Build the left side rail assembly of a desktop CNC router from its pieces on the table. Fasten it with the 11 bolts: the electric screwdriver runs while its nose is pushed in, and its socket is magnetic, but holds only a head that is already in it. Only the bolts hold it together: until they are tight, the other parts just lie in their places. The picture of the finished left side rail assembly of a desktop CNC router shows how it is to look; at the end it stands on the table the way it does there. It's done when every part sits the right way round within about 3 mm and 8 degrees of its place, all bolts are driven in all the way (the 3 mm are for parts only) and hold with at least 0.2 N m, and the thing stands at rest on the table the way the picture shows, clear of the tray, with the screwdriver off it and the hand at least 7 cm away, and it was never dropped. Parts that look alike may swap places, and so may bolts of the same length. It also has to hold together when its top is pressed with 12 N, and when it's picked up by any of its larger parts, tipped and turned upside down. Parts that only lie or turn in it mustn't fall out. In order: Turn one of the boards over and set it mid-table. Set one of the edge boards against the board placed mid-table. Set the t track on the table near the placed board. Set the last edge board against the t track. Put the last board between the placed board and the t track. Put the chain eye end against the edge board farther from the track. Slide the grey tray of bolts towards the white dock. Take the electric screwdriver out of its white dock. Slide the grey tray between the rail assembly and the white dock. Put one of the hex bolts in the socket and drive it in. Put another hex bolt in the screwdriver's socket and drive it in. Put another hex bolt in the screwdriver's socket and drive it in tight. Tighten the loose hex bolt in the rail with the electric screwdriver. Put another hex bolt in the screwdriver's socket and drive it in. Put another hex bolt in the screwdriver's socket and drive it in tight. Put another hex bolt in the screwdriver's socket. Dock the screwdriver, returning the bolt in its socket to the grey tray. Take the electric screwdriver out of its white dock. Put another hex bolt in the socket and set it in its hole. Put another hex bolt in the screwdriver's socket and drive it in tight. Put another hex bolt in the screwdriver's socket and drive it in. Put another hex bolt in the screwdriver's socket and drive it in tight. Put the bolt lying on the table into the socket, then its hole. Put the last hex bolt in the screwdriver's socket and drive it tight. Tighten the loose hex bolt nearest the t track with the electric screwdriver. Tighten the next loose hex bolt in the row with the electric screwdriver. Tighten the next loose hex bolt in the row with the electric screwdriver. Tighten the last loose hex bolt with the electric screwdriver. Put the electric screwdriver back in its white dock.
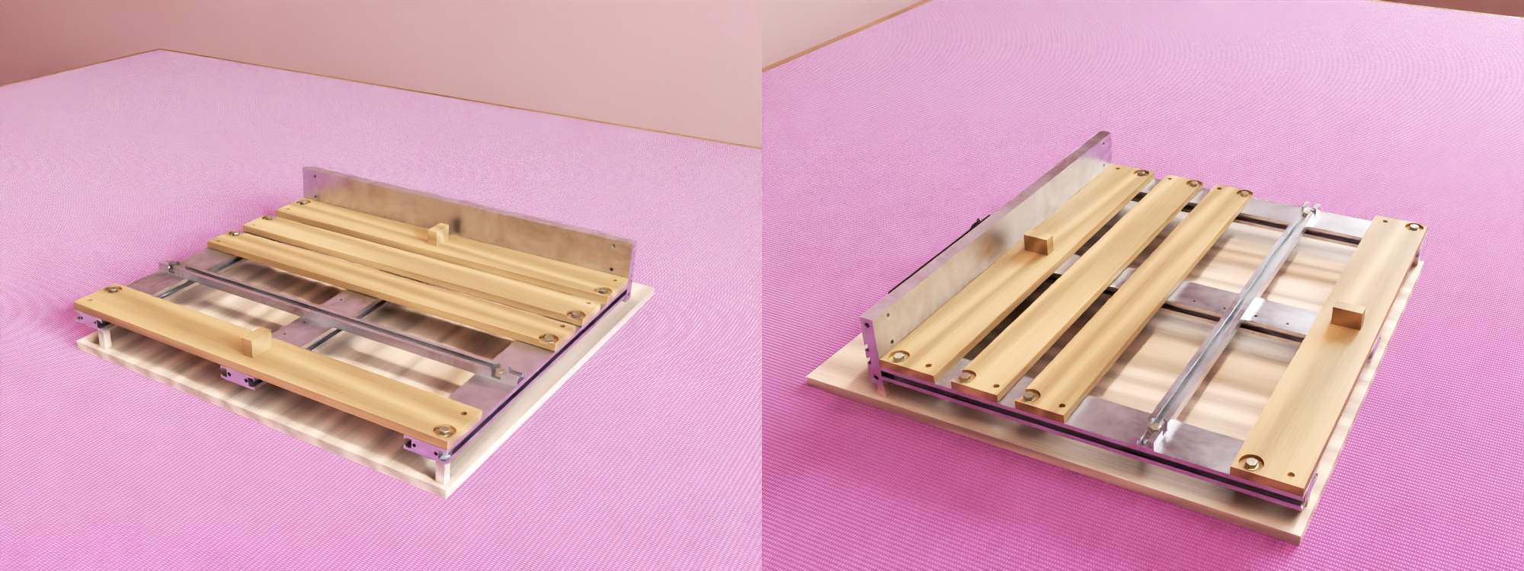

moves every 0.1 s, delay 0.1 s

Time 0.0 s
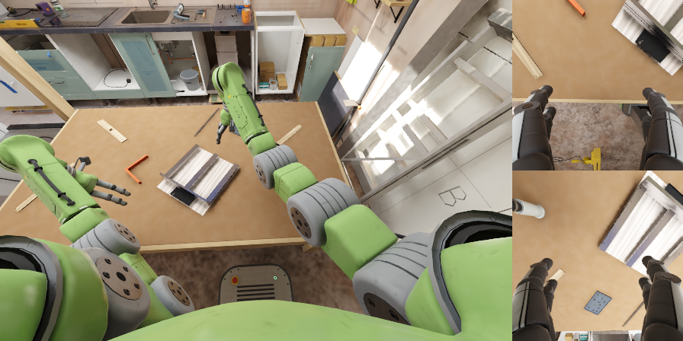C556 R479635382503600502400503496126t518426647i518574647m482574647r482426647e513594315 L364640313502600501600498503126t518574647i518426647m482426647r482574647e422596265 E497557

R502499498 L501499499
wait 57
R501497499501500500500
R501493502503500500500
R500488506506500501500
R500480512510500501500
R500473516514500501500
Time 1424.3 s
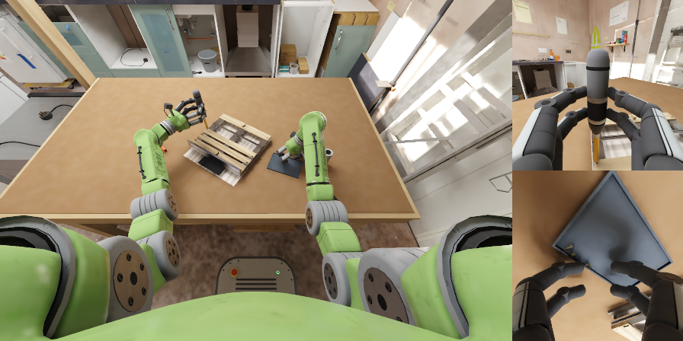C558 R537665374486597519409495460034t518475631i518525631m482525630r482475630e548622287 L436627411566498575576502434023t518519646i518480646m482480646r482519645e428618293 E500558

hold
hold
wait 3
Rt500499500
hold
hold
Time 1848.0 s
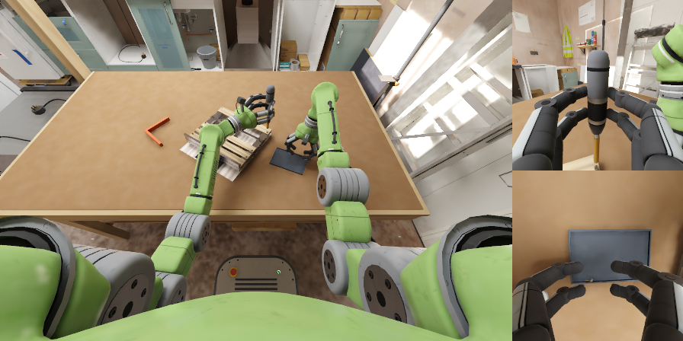C558 R545649364487598483408494539035t518475631i518525631m482525630r482475630e550595298 L509610393578497563563503422023t518519646i518480646m482480646r482519645e453622278 E500558

L500499499
hold
hold
R500500499
R499503499
R498506499
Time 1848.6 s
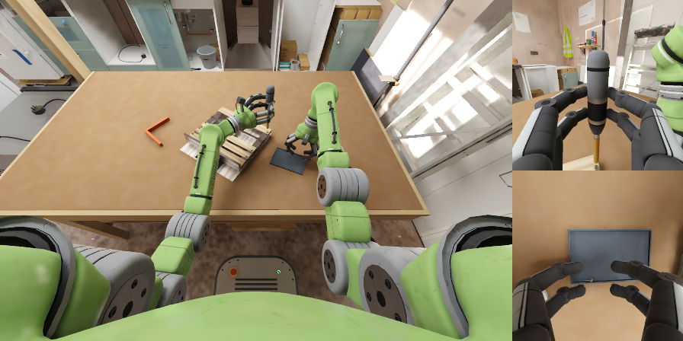C558 R545649364487598483408494539035t518475631i518525631m482525630r482475630e551595298 L509610393578497563563503422023t518519646i518480646m482480646r482519645e453622278 E500558

R498509500
R499511500
R500510499
R500507499
hold
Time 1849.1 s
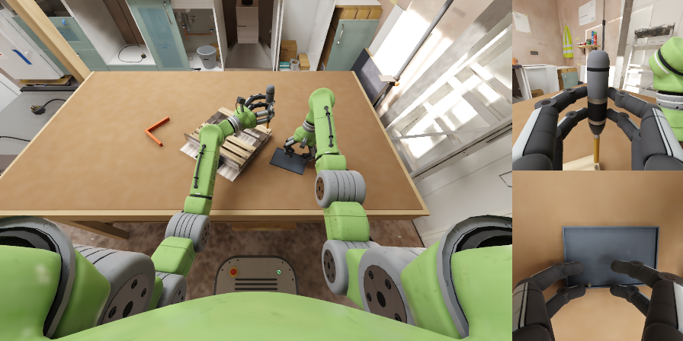C558 R544655365487598483408494539035t518475631i518525631m482525630r482475630e550598298 L509610393578497563563503422023t518519646i518480646m482480646r482519645e453622278 E500558

hold
R500500498
hold
Rr500499501
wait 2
Rr500499502
hold
R499500499
R497500500
R494500501r500498501
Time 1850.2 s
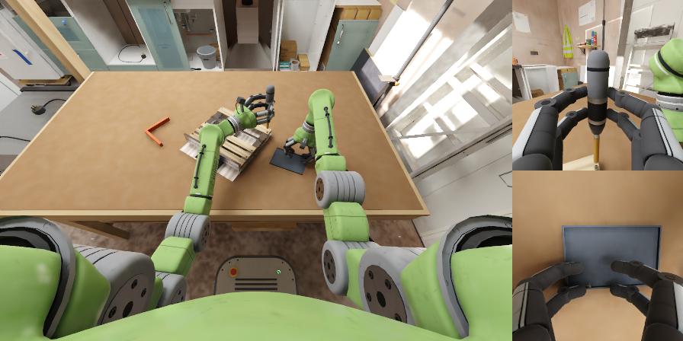C558 R544655365487598484408495539035t518475631i518525631m482525630r482475630e550599298 L509610393578497563563503422023t518519646i518480646m482480646r482519645e453622278 E500558

R493500501
R493500500
R493500500r500499501
R494500501
R494500501r500500501
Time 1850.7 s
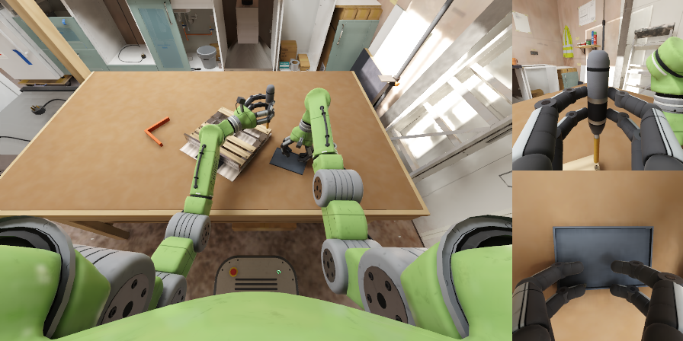C558 R541655366487598484408495540035t518475631i518525631m482525630r482474631e549598299 L509610393578497563563503422023t518519646i518480646m482480646r482519645e453622278 E500558

R494500500
R494500500
R494500501
R493500501r500500501
R494500501
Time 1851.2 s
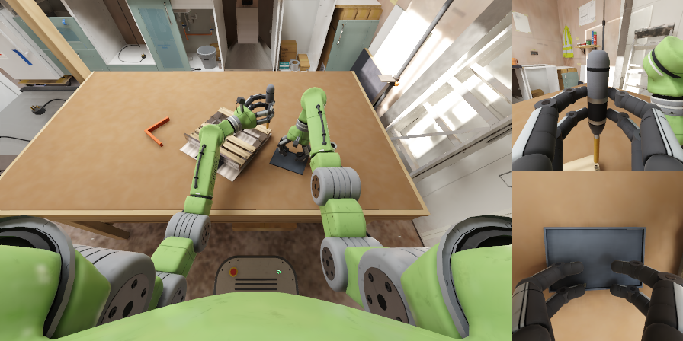C558 R538655367487598483408495539035t518475631i518525631m482525630r482474631e548598300 L509610393578497563563503422023t518519646i518480646m482480646r482519645e453622278 E500558

R494500501
R495499502r500501500
R496499501
R496499501
R496498501r500501499
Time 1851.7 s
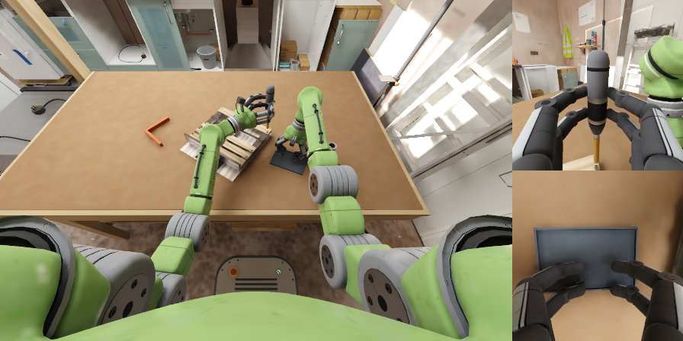C558 R535655368487598483408495540035t518475631i518525631m482525630r482475631e547597301 L509610393578497563563503422023t518519646i518480646m482480646r482519645e454622278 E500558

R497494501
R500489500
R502486499
R502486498
R501489498
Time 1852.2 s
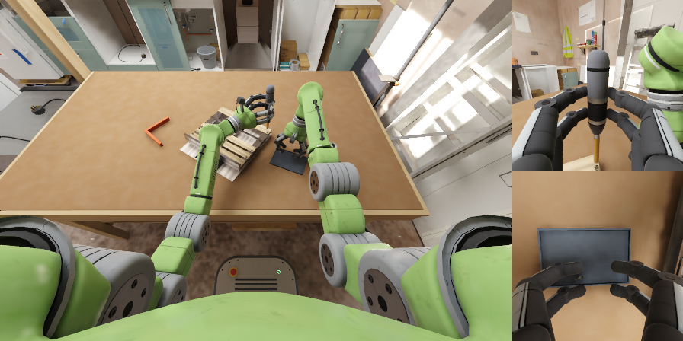C558 R535651368487598484408494540035t518475631i518525631m482525630r482475630e546595301 L509610393578497563563503422023t518519646i518480646m482480646r482519645e454622278 E500558

hold
hold
hold
R500499499
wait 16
Lt501470484
hold
Lm499543473
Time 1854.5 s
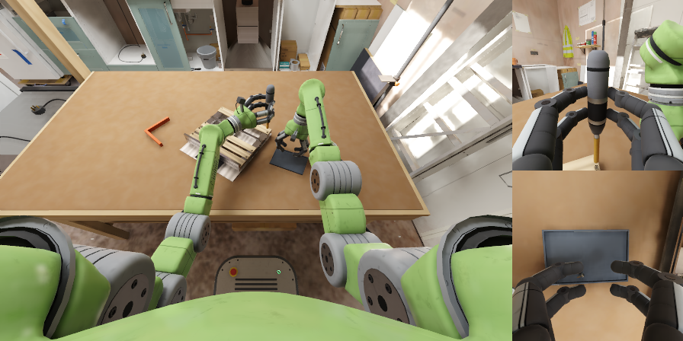C558 R535649368487598483408494539035t518475631i518525631m482525630r482475630e547593301 L509610393578497563563503422023t518519646i518480646m482480646r482519645e454622278 E500558

Lm499543473
hold
hold
hold
hold
hold
hold
hold
Lr500458474
Li500544472
hold
hold
hold
hold
hold
hold
hold
hold
hold
hold
hold
hold
Lt499470485
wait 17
R500499499500503500500
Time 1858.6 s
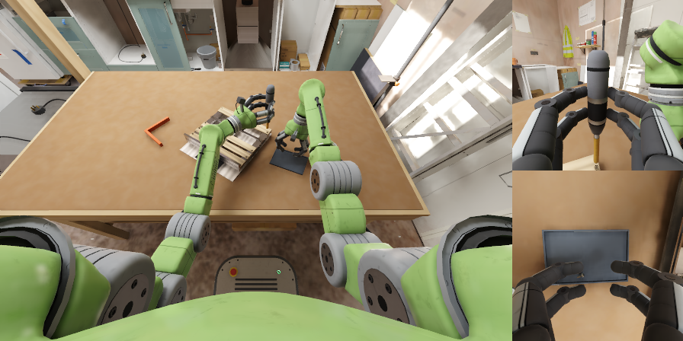C558 R535649368487598483408494539035t518475631i518525631m482525630r482475630e547593301 L509610393578497563563503422023t518519646i518480646m482480646r482519645e454622278 E500558

R501499498499509499500
R504499495497518497500
R506499491495528496500 Lt501470484
R507499489494536495500e504501491
R507499489494539494500
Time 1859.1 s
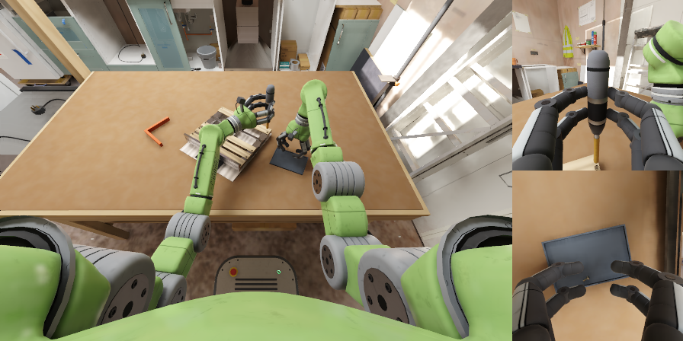C558 R537649366486597483422500562035t518475631i518525631m482525630r482475630e547592299 L509610393578497563563502422023t518519646i518480646m482480646r482519645e454622278 E500558

R506499491495534495500e503501493
R504498494496524496500e502503497
R502499496497514498500 Le500497501
R500499498499506499500 Lm500543474
hold
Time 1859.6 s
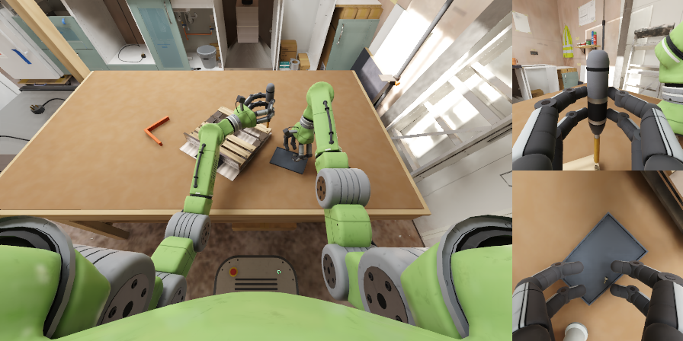C558 R539648362484597482464511593035t518475631i518525631m482525630r482475630e549592295 L509609393578497563563502422023t519519646i518480646m482480646r482520645e453622278 E500558

hold
hold
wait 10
Lt499470484
hold
hold
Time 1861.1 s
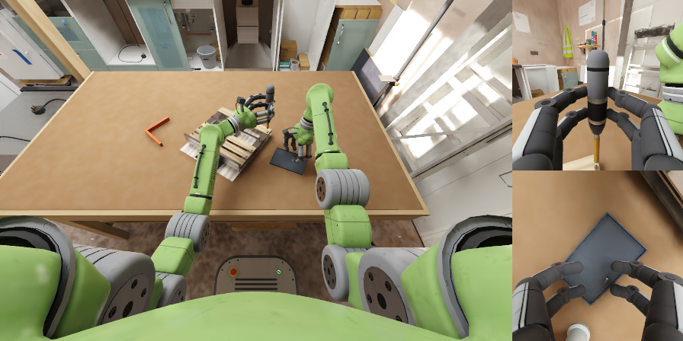C558 R539648362485597483465511593035t518475631i518525631m482525630r482475630e549593295 L509610393578497563563503422023t518519646i518480646m482480646r482519645e453622278 E500558

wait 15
R500502499
R500506499
R499510499500501500500
R499513499e500512502
R499511500 Le500500501
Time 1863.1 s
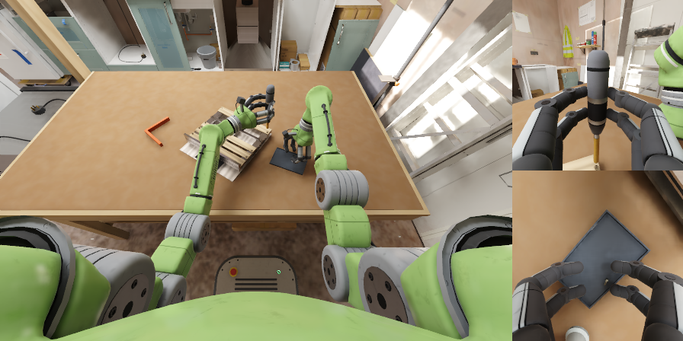C558 R539651362484597482466511593035t518475631i518525631m482525630r482475630e549594295 L509610393578497563563503422023t518519646i518480646m482480646r482519645e453622278 E500558

R499508499
hold
R500502497
hold
hold
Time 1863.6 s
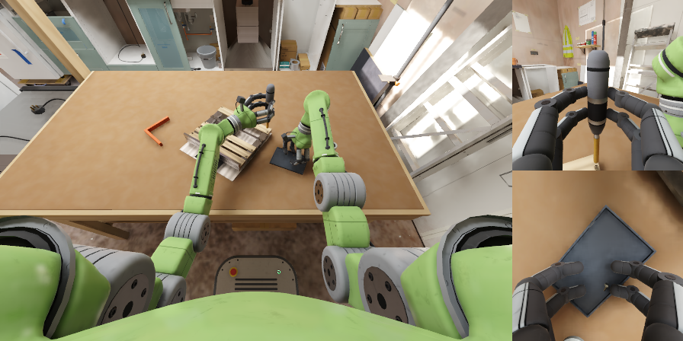C558 R539654363484597483466511593035t518475631i518525631m482525630r482475630e549597295 L509609393578497563563502422023t518519646i518480646m482480646r482519645e454621278 E500558

R500500499m500501501
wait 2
Rm500501502
hold
R501500498
R501501496
R502501494
R503502493m500501501
R502501493
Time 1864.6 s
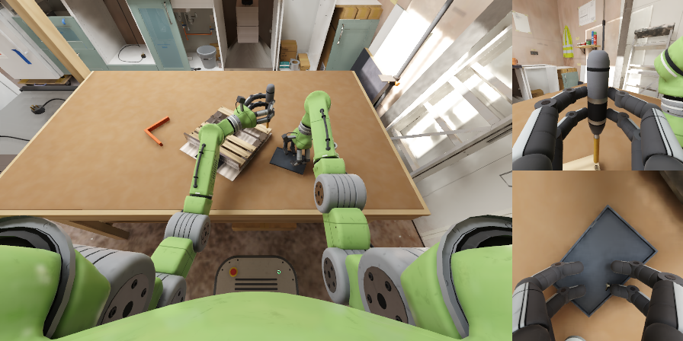C558 R540654362485597483466511594035t518475631i518525631m482525631r482475630e549597294 L509609393578497563563502422023t518519646i518480646m482480646r482519645e454621278 E500558

R501499494
R501493497
R500487499m500500499
R499485500
R498487501m500499499
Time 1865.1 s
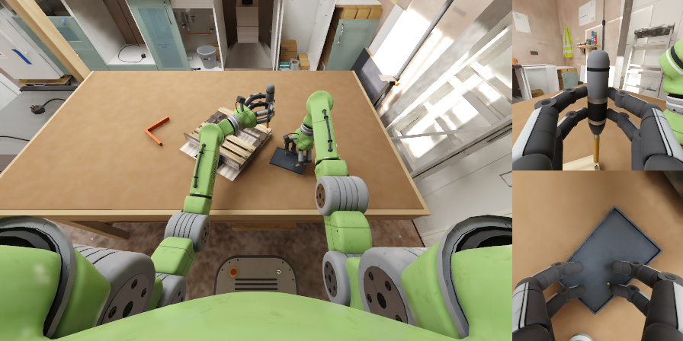C558 R540652360484597483466511593035t518475631i518525631m482526631r482475630e549596292 L509609393578497563563503422023t518519646i518480646m482480646r482519645e453621278 E500558

R498491500
hold
hold
R500499499 Li500544473
hold
hold
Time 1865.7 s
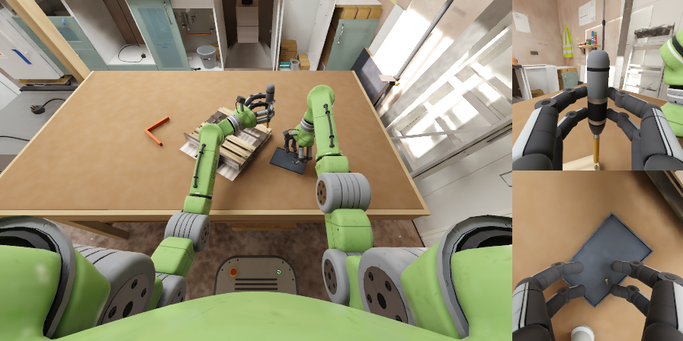C558 R540648360484597483466511593035t518475631i518525631m482525630r482475630e549593293 L509609393578497563563503422023t518519646i518480646m482480646r482519645e453621278 E500558

Lt501470484
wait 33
Lt499470484
hold
hold
hold
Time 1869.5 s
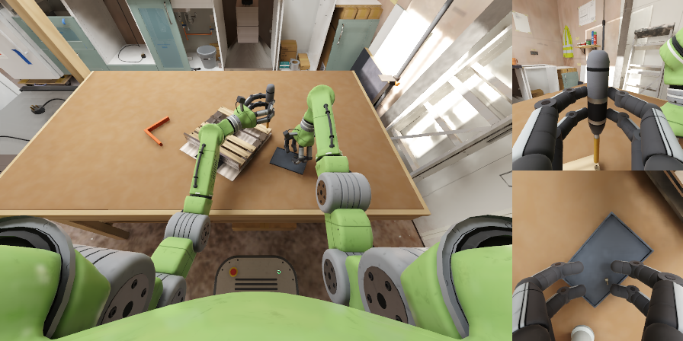C558 R540648360484597483466511593035t518475631i518525631m482525630r482475630e549593293 L509609393578497563563503422023t518519646i518480646m482480646r482519645e453621278 E500558

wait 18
Lt501470484
hold
hold
R500500499500498500500
R501500500502493500500
R501500502504486500500t500501500i500499500m500499500r500501500
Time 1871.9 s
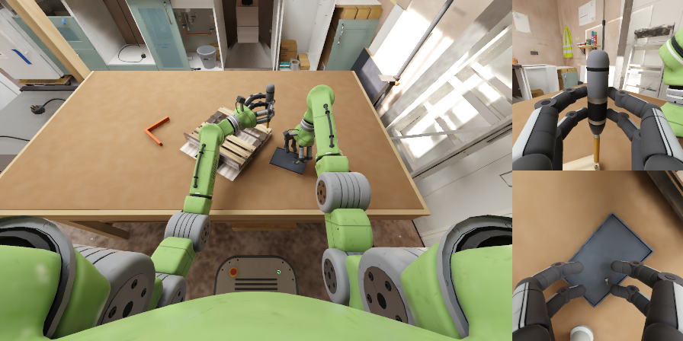C558 R540649360485597482464511593035t518475631i518525631m482525630r482475630e549593293 L509609393578497563563503422023t519519646i518480646m482480646r482520645e453621278 E500558

R502501503506476500500t500503499i500495499m500496499r500504499
R503502503508467499500i500495498m500495498e497516502
R504502503509461499500t500503499r500504499 Le500499501
R504502503508458498500t500500501i500501501m500501501r500499501 Li500544472
R503500504508457498500
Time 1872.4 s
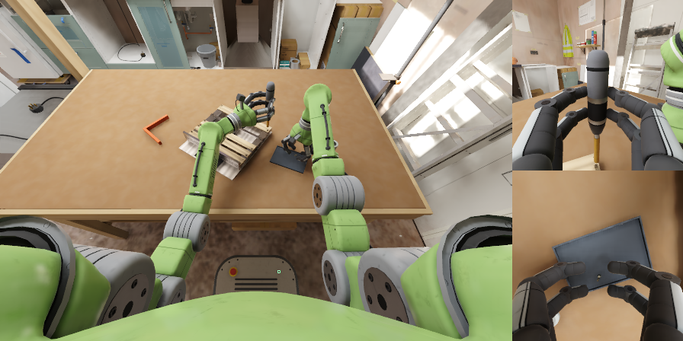C558 R542648363494599490420501560027t518478630i518521629m482521629r482479630e548598293 L509608393578497563563502422023t519519646i518480646m482480646r482520645e454620278 E500558

R502503503507457497500
R503502504506457496500
R504502504505456495500
R503500503505456495500
R502500502504457494500
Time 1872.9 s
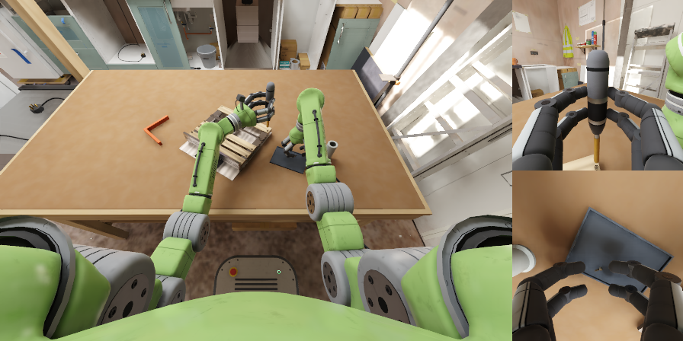C558 R543650367505600500402505482030t518477631i518522631m482523631r482477631e546606293 L509608393578497563563502422023t519519646i518480646m482480646r482520645e454620278 E500558

R503500502502457493500
R503499502501457492500
R503499501500457492500
R503499501500457491500
R503497501499458490500 Lt499470484
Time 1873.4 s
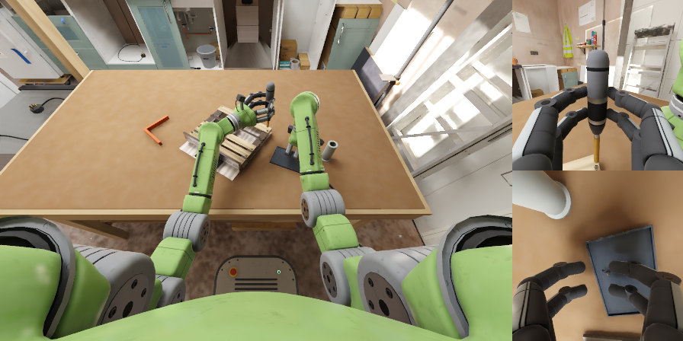C558 R545650369514598511447516417030t518477631i518523631m482523631r482477631e544614291 L509608393578497563563502422023t519519646i518480646m482480646r482520645e454620278 E500558

R502496500498458489500
R503496499497458489500
R503497499496460489500
R503497499496463489500
R502496499496469490500
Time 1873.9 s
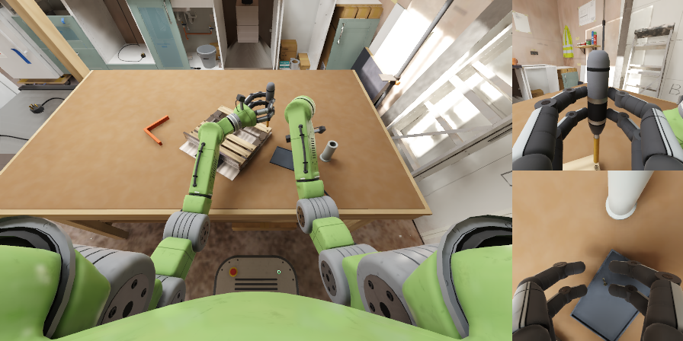C558 R546648369521596520523514404030t518477631i518523631m482523631r482477631e542621289 L509608393578497563563503422023t518519646i518480646m482480646r482519645e454620278 E500558

R501497498497479492500
R500497498498488495500
R500499499499494498500
hold
R500499499
